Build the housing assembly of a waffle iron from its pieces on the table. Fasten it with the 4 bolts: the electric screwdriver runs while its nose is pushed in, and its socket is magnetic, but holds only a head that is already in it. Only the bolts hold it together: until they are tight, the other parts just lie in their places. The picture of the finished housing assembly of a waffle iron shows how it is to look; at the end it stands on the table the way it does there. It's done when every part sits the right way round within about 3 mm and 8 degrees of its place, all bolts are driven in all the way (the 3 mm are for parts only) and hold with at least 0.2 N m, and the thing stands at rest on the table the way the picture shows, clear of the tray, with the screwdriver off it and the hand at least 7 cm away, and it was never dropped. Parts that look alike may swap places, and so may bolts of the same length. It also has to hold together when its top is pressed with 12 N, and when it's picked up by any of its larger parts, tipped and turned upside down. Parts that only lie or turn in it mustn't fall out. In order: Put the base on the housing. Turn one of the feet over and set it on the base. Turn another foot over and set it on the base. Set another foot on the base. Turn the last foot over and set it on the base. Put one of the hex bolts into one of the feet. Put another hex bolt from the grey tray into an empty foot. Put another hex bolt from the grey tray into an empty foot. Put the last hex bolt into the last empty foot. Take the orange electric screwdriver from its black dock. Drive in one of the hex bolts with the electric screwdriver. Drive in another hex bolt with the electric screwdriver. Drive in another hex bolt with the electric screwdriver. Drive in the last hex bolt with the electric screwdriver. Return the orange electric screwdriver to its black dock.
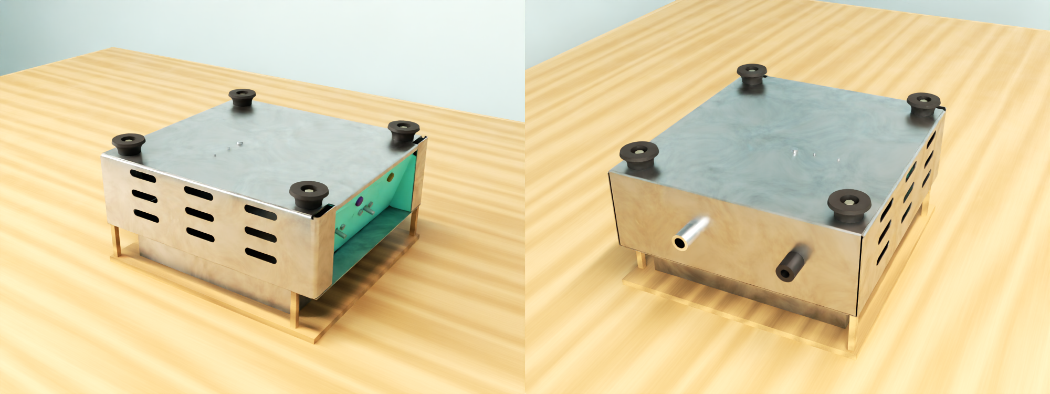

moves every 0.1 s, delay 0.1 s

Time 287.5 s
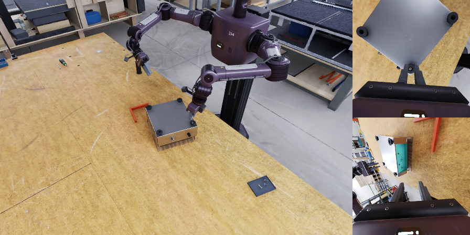C544 R460697549552564444457577547034e481629639 L520704460480597513559501581016e608624452

R524497474481476518500 L505483499499500503500e509493500
R524498473480476517500e495495485 L506484499499499504500
R524498473480476517500 L508485499499499505500
R524498472480476517500 L510487499498499505500
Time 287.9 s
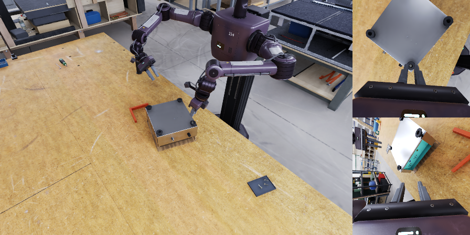C544 R470696536556562445427568501034e479627634 L521696459474596511558506581016e615621451

R524499472479476517500 L513493497498498506500
R522497472478477517500 L514498496498498506500
R522497474478477516500 L513504497498499506500
R522497477479477516500 L511508498498499506500
